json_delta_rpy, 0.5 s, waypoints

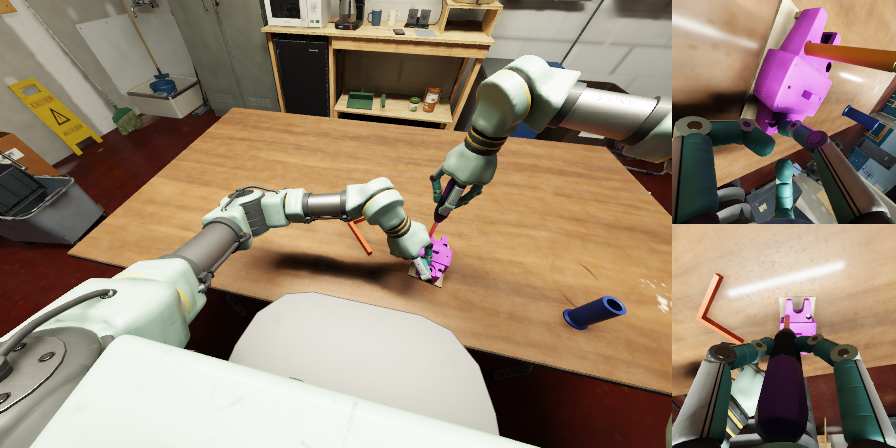R 511 -154 187, 0 4 -100, -70 -72 -3, 25, tips 0 -20 146, 19 11 146, -18 8 146. L 424 -144 61, 1 -61 -79, 70 -56 44, 10, tips 0 0 147, 16 -10 108, -17 -10 108. Base. Camera 100 15 562, 61 14 -78, 22 -98 0

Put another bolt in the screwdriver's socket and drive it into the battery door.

{"right": {"position": {"x": 0.0, "y": -1.3, "z": 4.3}, "grip": 0.08, "thumb": {"thumb_x": 0.0, "thumb_y": 5.3, "thumb_z": -2.4}, "index": {"index_x": -10.6, "index_y": -6.2, "index_z": -4.9}, "middle": {"middle_x": 8.1, "middle_y": -2.8, "middle_z": -3.4}}, "left": {"position": {"x": -1.1, "y": 1.4, "z": -6.6}, "rotation": {"roll": 0.6, "pitch": 0.5, "yaw": 0.1}, "grip": 0.09, "thumb": {"thumb_x": 0.0, "thumb_y": -3.5, "thumb_z": -1.0}, "index": {"index_x": 0.2, "index_y": -0.1, "index_z": 0.1}, "middle": {"middle_x": 0.2, "middle_y": 0.1, "middle_z": 0.5}}, "base": {"forward": 0.0, "left": -0.1, "turn_left": 0.0}}
